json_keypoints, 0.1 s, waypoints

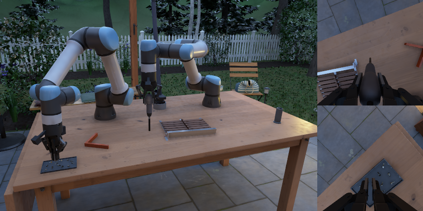R 646 -699 77, 6 -5 -100, -69 -72 0, 8. L 522 -239 245, 1 1 -100, -33 -94 -1, 34. Camera 1639 -570 612, -90 31 -32, 32 95 1
{"right": {"points": [638.4, -692.8, 196.6, 655.1, -688.8, 77.1, 636.0, -708.9, 76.9]}, "left": {"points": [521.7, -240.0, 364.6, 513.5, -264.8, 244.4, 531.5, -213.7, 244.8]}}

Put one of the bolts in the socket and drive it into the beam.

{"right": {"points": [631.6, -693.7, 192.7, 646.7, -711.5, 74.1, 617.8, -712.6, 74.1]}, "left": {"points": [521.7, -239.8, 365.9, 515.0, -259.9, 245.7, 529.9, -218.1, 246.1]}}
